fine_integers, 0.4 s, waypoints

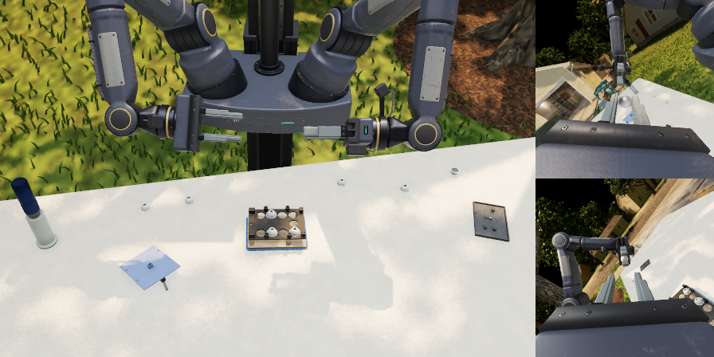R 448 -45 303, 0 100 -5, 69 -4 -72, 34. L 445 103 293, -1 -100 -4, -71 3 -71, 24. Base. Camera 1233 56 920, -72 -3 -69, -5 100 0
44785,-4530,30307,-15351,-6172,-5813,3410,44544,10343,29308,7358,-18029,17247,2410,0,0,0

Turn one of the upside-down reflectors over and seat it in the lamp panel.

45575,1661,29940,-14834,-6142,-6131,3410,45241,4988,29917,7269,-17673,17545,2033,1,-9,0
